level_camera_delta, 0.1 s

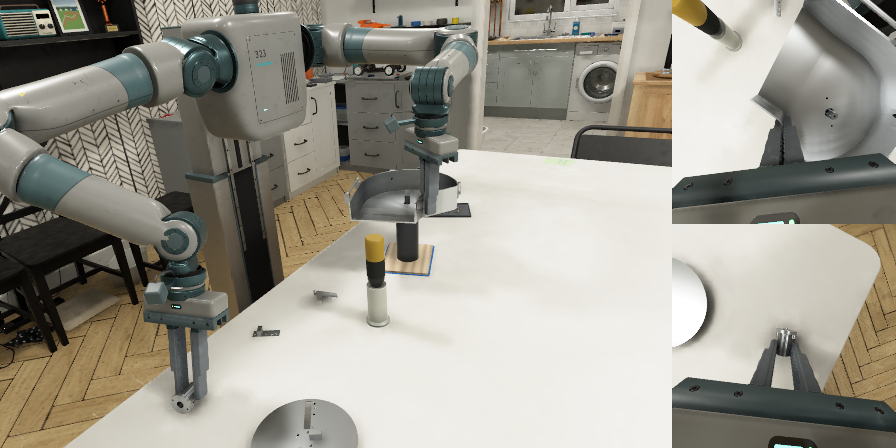R -283 542 570, -7 97 -25, -96 0 28, 24. L 173 394 914, -1 100 3, -39 -3 92, 3. Base. Camera 563, -3 42 91, 100 8 0

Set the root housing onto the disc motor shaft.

R500502500500500500490 L501504499500500500497 B500500500
